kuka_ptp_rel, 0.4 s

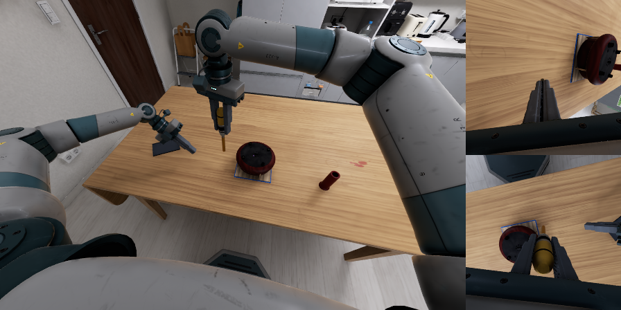R joints 99 0 -83 92 -82 96 -67, 517 133 1083, 1 0 -100, 34 94 0, 29. L joints 62 63 -78 91 -64 62 27, 581 313 849, 1 -64 -77, 21 -75 63, 2. Torso joints 717. Base. Camera 130 19 1436, 61 12 -78, 20 -98 0

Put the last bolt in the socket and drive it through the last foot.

R: PTP_REL {A1 0.07, A2 -0.09, A3 0.10, A4 0.13, A5 0.09, A6 0.06, A7 0.24}
R: GRIP(19.4)
L: PTP_REL {A1 -9.67, A2 -0.41, A3 8.53, A4 2.93, A5 9.33, A6 -3.17, A7 -35.01}
L: GRIP(0.0)
